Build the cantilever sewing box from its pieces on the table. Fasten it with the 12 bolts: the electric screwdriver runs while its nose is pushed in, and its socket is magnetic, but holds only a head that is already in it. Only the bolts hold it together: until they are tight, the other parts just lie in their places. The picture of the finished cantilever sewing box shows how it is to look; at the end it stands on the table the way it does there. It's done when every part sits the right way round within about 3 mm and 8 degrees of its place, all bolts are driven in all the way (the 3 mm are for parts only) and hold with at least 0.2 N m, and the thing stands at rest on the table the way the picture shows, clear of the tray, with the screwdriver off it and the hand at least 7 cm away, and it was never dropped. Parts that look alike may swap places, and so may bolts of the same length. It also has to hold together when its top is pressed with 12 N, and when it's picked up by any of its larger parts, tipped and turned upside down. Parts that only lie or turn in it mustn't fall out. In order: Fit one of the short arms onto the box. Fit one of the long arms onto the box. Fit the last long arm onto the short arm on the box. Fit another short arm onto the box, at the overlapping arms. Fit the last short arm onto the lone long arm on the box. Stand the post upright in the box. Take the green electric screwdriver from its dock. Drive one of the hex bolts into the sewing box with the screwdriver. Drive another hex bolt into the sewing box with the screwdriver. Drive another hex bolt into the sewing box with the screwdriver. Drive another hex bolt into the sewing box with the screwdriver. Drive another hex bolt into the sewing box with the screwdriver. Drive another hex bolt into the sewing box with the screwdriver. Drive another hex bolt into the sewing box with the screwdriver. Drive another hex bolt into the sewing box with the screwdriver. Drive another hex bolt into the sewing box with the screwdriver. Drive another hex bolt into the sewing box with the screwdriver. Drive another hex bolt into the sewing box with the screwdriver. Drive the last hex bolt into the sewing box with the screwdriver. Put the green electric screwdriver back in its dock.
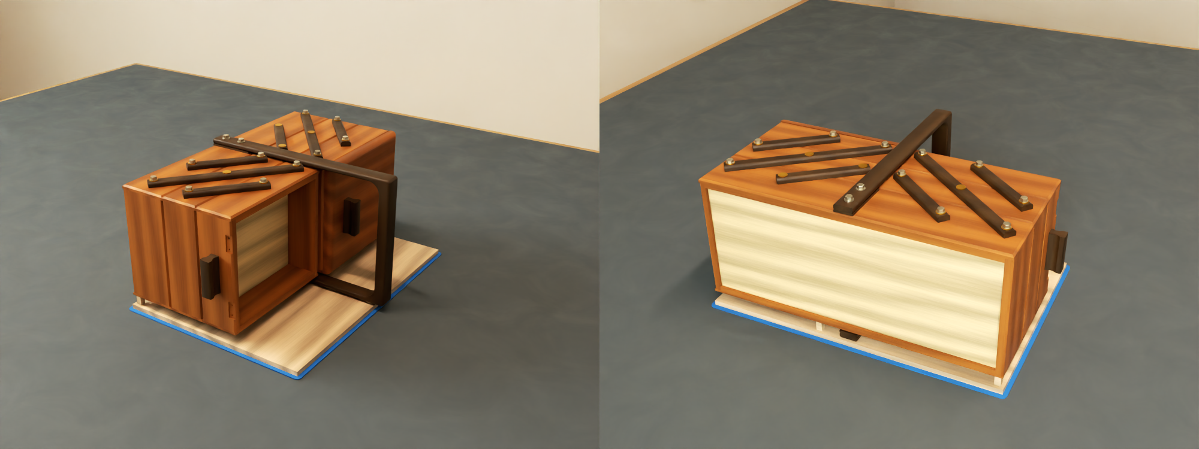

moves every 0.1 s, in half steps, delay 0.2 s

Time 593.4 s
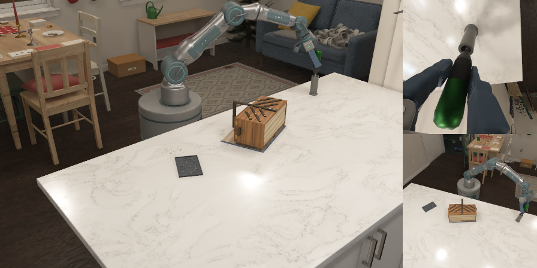C528 R658682805549587495510500599036e535610783

R496408499
R492416491500502500500
R478436469500506500500
R463462446500514500500
R452494427498526499500
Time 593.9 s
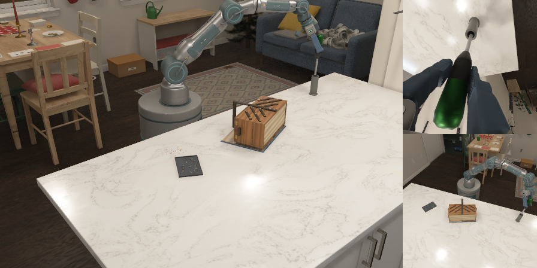C528 R656663802548587494512500599036e532607782

R446522421498536499500
R443542419499540502500
R442546417499542502500
R440548416499544502500
R440548416499544502500
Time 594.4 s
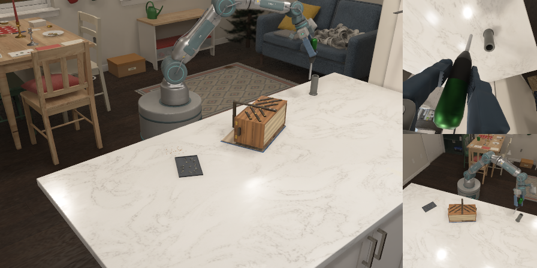C528 R644669783545587481540499592036e522597776

R441550415499544502500
R444552417499542502500
R448548425499538502500
R453542436499530502500
R459530450498518499500
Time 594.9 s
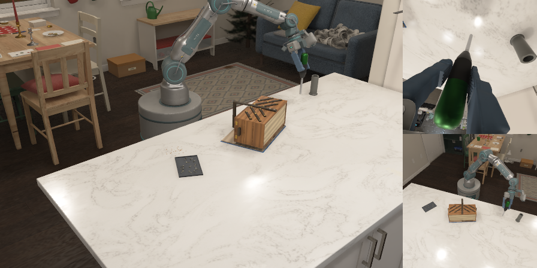C528 R631682762535587466570500571036e518594772

R470520463498508499500
R481506481
hold
R497496500
hold
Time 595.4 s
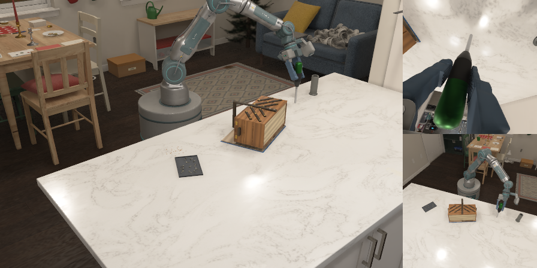C528 R625688755532587463576500565036e517593770

R498496499
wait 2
R496488499
R496480499e507490500
R497470500e507478500
R498462499e510468500
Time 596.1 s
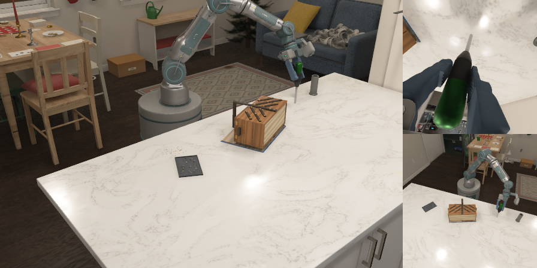C528 R625687755532587462576500565036e516592770

R498454499e507462500
R497444498e507452500
R496436499e507444500
R496432499e507438500
R497426500e510428500
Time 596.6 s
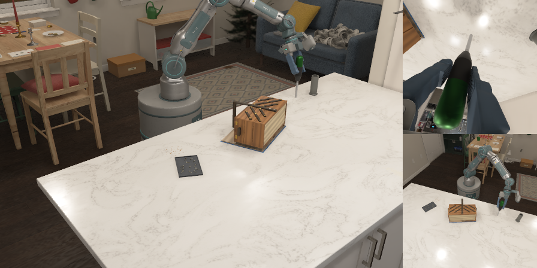C528 R625677755532587462576500565036e516581770

R498420499e513420499
R498416499e516408502
R496414499e519398501
R496414499e523386502
R498414499499502502500e528376503
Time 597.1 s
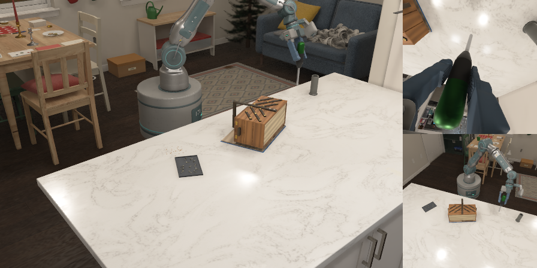C528 R625658755532587463576500565036e514567769

R498418499e533368502
R498420499e535360503
R497422500e538352503
R498426499e540348502
R498434499e542346504
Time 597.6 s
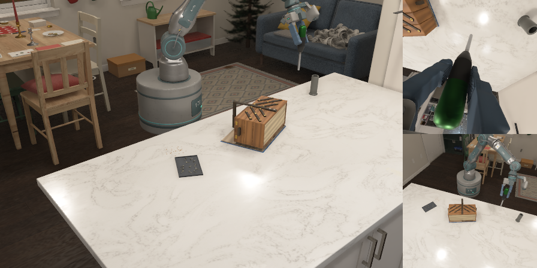C528 R625638755532587462576500565036e512553769

R498442499e545348503
R498448499e546352504
R498456499e546358504
R498466499e546368504
R497476500e545382503
